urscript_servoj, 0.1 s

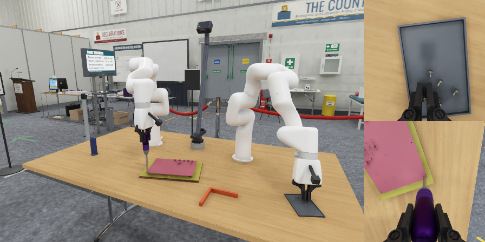R joints 19 11 10 105 -1 65 -56, 515 -73 221, -1 2 -100, 100 -7 -2, 31. L joints -47 17 4 137 24 14 -52, 410 661 33, 25 6 -97, 26 -96 0, 6. Camera 1371 569 547, -87 -44 -23, -45 89 -1
servoj([0.3401, 0.1855, 0.1787, 1.8355, -0.0119, 1.1263, -0.9768]) # right
rq_move(165) # right
servoj([-0.8189, 0.2992, 0.0665, 2.3863, 0.4274, 0.2493, -0.9027]) # left
rq_move(238) # left

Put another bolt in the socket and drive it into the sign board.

servoj([0.3399, 0.1858, 0.1787, 1.8364, -0.0116, 1.1252, -0.9772]) # right
rq_move(255) # right
servoj([-0.7300, 0.3064, -0.0092, 2.3890, 0.4004, 0.2162, -0.6984]) # left
rq_move(255) # left
